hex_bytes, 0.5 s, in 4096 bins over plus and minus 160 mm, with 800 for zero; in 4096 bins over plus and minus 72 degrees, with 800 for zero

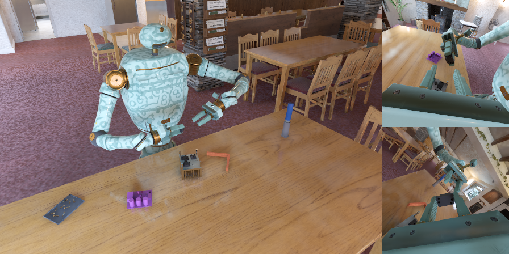R -63 679 1101, 88 -1 48, 22 -88 -42, 39. L 21 655 1134, -81 36 -47, -49 4 87, 42. Base. Camera 930, -1 52 85, 100 2 0

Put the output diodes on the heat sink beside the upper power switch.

80F92E9C96FD8B3637B7C87182E7408228C16D19F5800800800
